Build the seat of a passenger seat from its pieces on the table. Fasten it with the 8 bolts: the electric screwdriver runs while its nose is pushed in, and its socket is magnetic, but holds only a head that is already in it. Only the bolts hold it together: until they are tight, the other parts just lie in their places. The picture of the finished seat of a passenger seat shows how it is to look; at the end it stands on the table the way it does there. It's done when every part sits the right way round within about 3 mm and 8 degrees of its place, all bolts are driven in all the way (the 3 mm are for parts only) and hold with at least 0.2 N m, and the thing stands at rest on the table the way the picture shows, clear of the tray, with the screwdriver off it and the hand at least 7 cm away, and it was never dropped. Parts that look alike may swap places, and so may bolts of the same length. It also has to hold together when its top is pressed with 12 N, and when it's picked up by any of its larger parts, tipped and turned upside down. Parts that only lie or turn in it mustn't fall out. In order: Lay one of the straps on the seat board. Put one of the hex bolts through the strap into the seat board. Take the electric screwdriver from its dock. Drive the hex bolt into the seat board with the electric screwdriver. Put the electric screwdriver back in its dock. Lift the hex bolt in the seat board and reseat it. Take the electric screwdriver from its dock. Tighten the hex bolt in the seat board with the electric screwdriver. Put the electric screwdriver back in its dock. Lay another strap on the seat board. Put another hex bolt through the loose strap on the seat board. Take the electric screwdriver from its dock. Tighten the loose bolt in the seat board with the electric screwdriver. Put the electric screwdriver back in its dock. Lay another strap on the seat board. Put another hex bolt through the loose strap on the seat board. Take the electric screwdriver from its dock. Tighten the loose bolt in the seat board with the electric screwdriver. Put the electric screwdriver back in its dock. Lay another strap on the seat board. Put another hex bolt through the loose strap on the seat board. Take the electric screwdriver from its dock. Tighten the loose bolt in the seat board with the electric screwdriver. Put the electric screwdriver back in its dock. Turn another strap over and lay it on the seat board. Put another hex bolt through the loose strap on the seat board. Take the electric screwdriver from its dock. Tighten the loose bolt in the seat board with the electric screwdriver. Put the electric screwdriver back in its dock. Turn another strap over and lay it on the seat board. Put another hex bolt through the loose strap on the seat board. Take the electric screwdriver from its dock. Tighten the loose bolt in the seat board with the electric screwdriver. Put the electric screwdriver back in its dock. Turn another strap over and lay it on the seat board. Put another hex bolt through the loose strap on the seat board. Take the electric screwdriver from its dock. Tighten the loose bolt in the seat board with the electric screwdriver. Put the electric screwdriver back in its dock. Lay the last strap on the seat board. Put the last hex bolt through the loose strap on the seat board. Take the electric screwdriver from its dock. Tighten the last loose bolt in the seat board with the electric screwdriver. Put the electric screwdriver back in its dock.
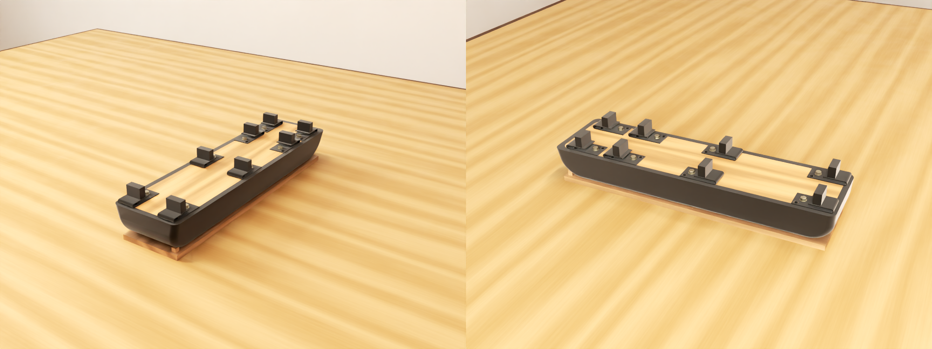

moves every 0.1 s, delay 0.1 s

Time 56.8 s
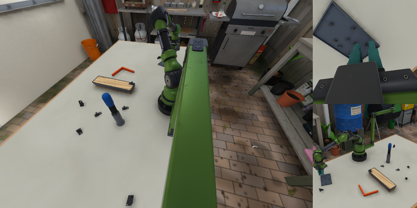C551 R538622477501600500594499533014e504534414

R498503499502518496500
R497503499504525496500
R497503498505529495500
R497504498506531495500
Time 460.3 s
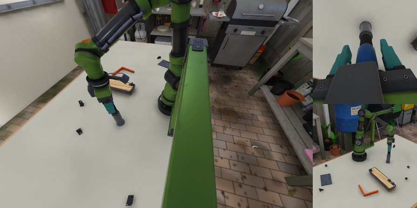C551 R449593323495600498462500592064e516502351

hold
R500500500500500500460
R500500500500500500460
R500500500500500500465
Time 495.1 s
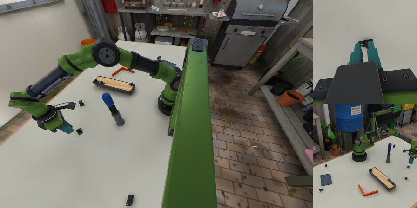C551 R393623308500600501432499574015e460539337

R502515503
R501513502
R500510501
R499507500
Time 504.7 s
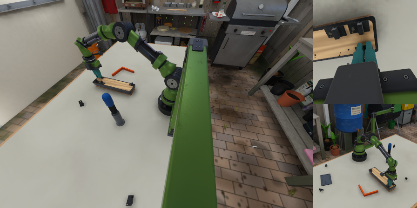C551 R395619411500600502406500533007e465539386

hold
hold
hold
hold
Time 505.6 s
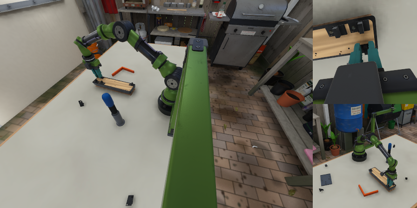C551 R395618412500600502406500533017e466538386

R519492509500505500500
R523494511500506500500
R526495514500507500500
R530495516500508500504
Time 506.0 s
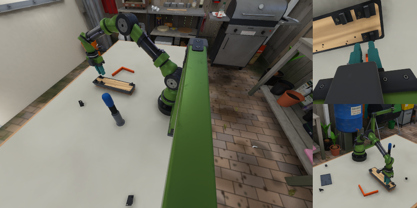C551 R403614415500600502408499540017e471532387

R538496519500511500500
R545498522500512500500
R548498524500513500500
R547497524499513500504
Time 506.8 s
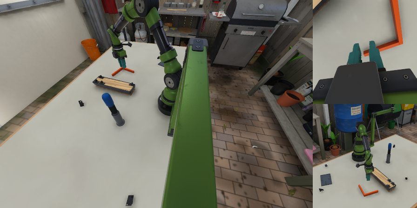C551 R440611433499600502428498569021e493517389

R547502522500513500500
R546502523500513500500
R545503524500513500500
R545505524499513500500
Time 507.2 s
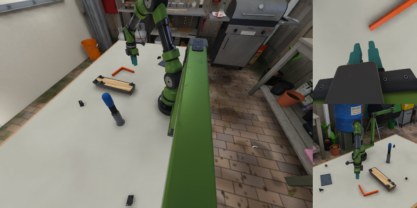C551 R461612443500600502443499582018e501514390

R547504523499513500500
R548503523500512499500
R547503524500512499500e506503507
R546504524500513500500e501505509
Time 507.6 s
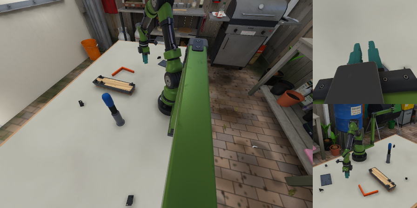C551 R482614453500600501460499592018e507514393

R545505523500513500500e501507511
R545506522500513500500e500509513
R543509521500512500500e497511515
R539509519500510500500e497512515
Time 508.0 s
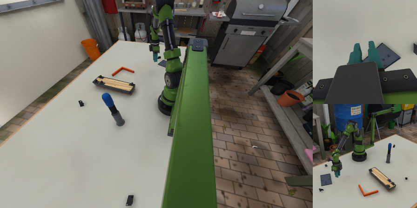C551 R502616463500600500479500598018e508517398

R530508514500508499500
R521508509500506499500e497509510
R512508505501503500500
R505507501501501500500
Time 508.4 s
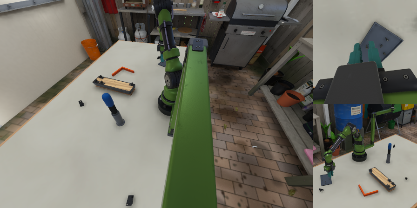C551 R515620469500600500491500600018e507521404

R502504500
hold
hold
hold
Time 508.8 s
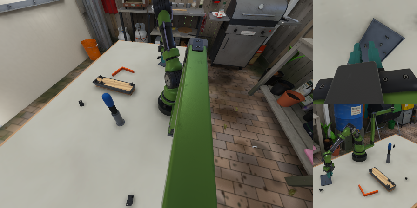C551 R517622470500600501492499600018e507522405

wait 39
R500500500500502500495
R501500500500505499500
R503500501501509499500
R504500503502514498505
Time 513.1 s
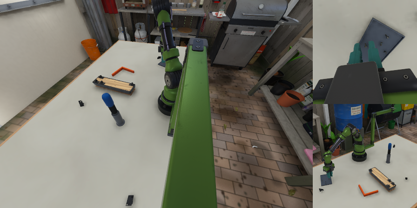C551 R517622470501600501497499600013e506522405

R505501505503521497500
R505502506505527497500
R506502507506531497500
R507502507507532497500
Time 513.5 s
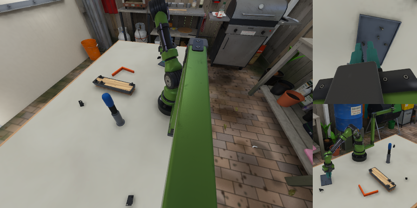C551 R519622472506600505531493595013e503523405

R507502507508532498500
R507502507508532499500e482508499
R506502507508532499500
R506502507509531500500
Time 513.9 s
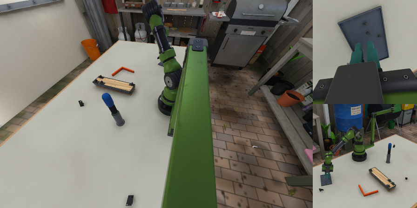C551 R522623475513598512571482568013e496526404

R507501506510531500500
R507501506510532501500
R506502508510531501500
R506503508511531502500
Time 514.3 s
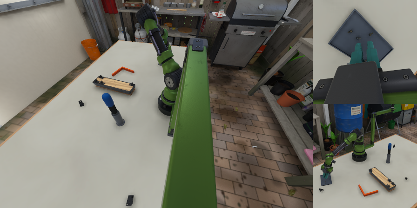C551 R525624478520596519594476524013e489530404

R506504508512531502500
R505504507512531503500e481518500
R505504507513530503500
R506504507513529504500
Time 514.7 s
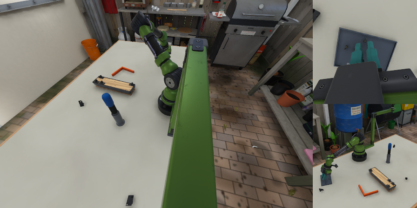C551 R528625481527593525595479475013e482537404

R506504506513528504500
R505505505513526504500
R505506504511522504500
R504506504508516503500
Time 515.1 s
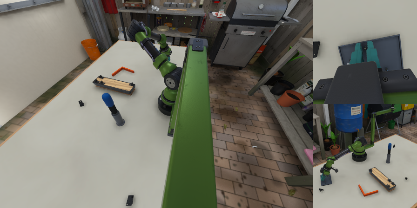C551 R530627483533590530577493437013e475544405

R503506503505510502500
R502507501503504501500
R501506500501501500500
hold
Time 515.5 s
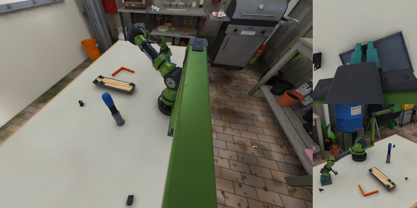C551 R531630484534588532568500427013e474549405

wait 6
R500500500500500500496
hold
hold
hold
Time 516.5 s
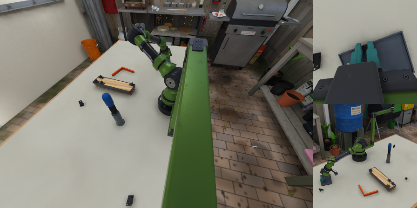C551 R531630484534588532568500427008e473549406

R501500500500500500497
hold
R500500500
hold
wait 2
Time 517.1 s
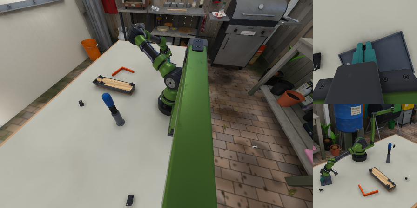C551 R531630484534588532568500427006e473549406

hold
hold
hold
hold
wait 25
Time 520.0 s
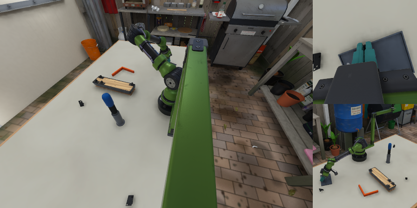C551 R531630484534588532568500427006e473549406

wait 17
R500496500
R500492499
R496490496500503501500
R491491491499505502500
R487491486499508503500
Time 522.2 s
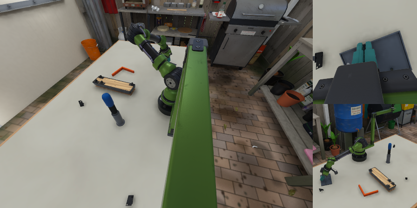C551 R531628484534588532567500426006e473548404

R485492484499510504500
R481493481499512505500e486502483
R477493477499514505500
R472493470499517505500
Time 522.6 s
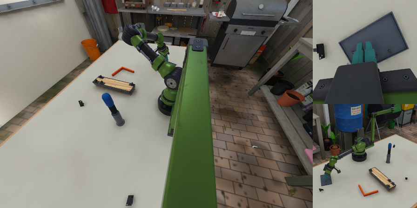C551 R524624477533591526556503417006e468547398

R468493465498520506500
R466493463497522506500
R465492463497524505500
R466491464497524505500
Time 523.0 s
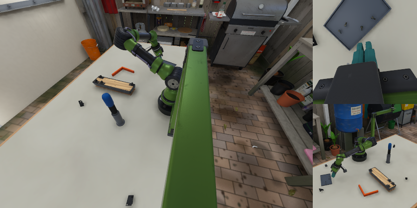C551 R510621463531594514530505405006e460547386

R467492465497524504500
R466493463497524503500e489506473
R464494462497524502500
R463495461496524501500
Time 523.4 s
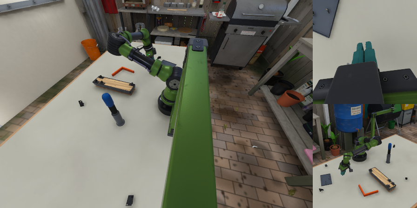C551 R495617447528596501494502400006e455548374

R463497460496524500500
R463498460496524499500
R463499461496525499500
R463500462495525498500
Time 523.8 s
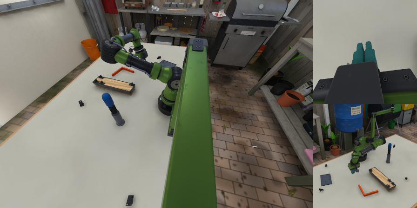C551 R479615430526596486459498409006e452550361

R464501462495524497500
R466501462495523496500
R468501461495522496500
R472501467496519496500e499508483
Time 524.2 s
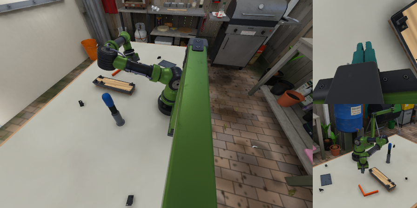C551 R463615413522593472429496430006e451553352

R476501475496515496500
R481501482497512497500
R486501486498509497500
R489501490498506498500
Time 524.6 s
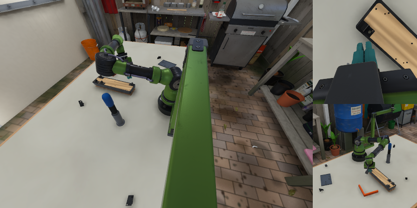C551 R452616401519591462413498451006e450556346

R490501492498505499500
R491502492498505499500
R493502492499505498500
R494504493499505498500
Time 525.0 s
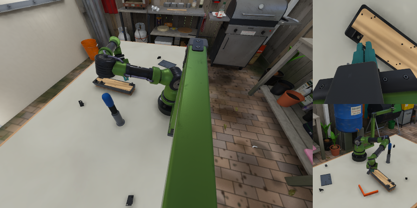C551 R448616398519589459410499457006e450556345

R494505494499504499500
R496507496
R499508499500500500505
R500506500
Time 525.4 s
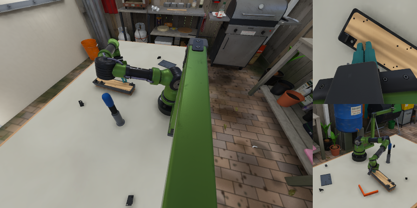C551 R446618395518588457407500462006e450558344

hold
hold
hold
hold
